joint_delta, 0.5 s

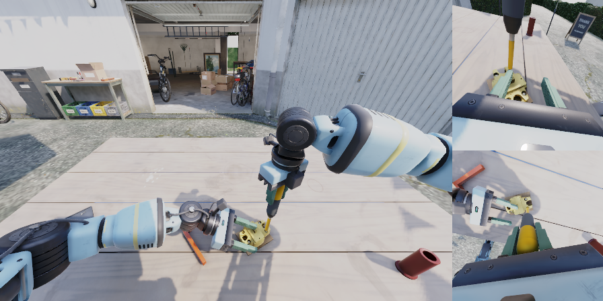R joints 123 35 -86 105 96 -95 43, 482 -137 220, 0 0 -100, 48 -88 0, 31. L joints 90 27 -93 91 -39 29 -86, 447 -83 69, -14 -94 -33, -99 15 -2, 60. Torso joints 396. Base. Camera 206 0 559, 83 0 -56, 0 -100 0

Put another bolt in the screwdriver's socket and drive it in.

R495500498500495503500470 L502498492495499502509499 B500500500
